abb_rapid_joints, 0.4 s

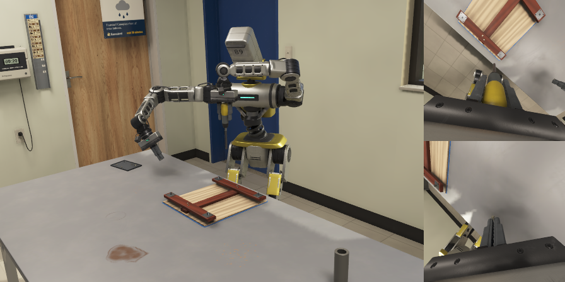R joints 99 81 -115 93 -57 70 -12, 389 -368 844, 0 52 -85, 23 -83 -50, 2. L joints 124 10 -102 79 -56 91 66, 432 0 1077, 1 0 -100, 0 -100 0, 34. Torso joints 349. Base. Camera 2179 682 1529, -88 -38 -29, -38 92 -5
T_ROB_R: MoveAbsJ [99.2,81.1,-115.5,93.4,-56.8,69.8,-12.1], vmax, fine, tool0;
T_ROB_R: g_MoveTo 1.6;
T_ROB_L: MoveAbsJ [124.5,10.3,-102.3,79.4,-56.4,91.4,65.7], vmax, fine, tool0;
T_ROB_L: g_MoveTo 34.3;
Set_torso [348.7];
Set_base [0.0,0.0,0.0];

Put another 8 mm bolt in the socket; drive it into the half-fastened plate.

T_ROB_R: MoveAbsJ [93.6,75.5,-112.2,98.0,-45.6,61.1,-29.7], vmax, fine, tool0;
T_ROB_R: g_MoveTo 0.0;
T_ROB_L: MoveAbsJ [124.0,10.6,-102.6,80.3,-56.8,90.7,66.2], vmax, fine, tool0;
T_ROB_L: g_MoveTo 0.0;
Set_torso [352.5];
Set_base [0.1,0.0,0.0];
